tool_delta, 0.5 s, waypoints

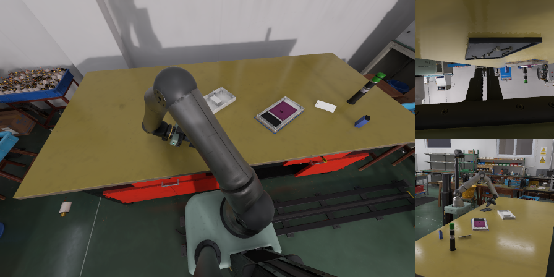R -60 596 387, 89 46 -6, 6 0 100, 6. Base. Camera 643, 0 83 55, 100 0 0

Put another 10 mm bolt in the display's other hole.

R395551643531552525495 B500500500
